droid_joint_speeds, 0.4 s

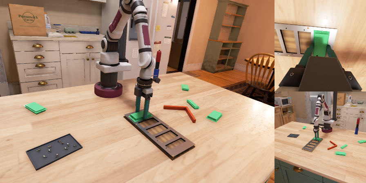R joints 1 35 122 -5 27 80, 337 -2 30, 0 1 -100, -100 -1 0, 46. Camera 863 -447 431, -73 56 -39, 58 81 9

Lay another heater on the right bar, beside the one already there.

[0.00, -0.06, 0.00, -0.02, 0.07, -0.02, 0.29]
